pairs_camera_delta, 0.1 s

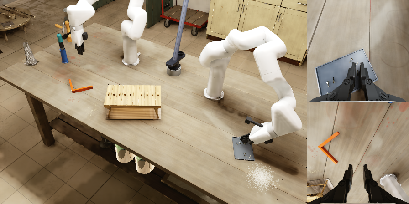R -463 -336 1803, 0 76 65, 19 -64 74, 24. L 474 187 1438, -56 36 74, 50 -57 65, 11. Camera 1126, 0 -76 -65

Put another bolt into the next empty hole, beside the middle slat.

R: position x=+0 y=+0 z=+0 | L: position x=+0 y=+3 z=+3 grip=+3
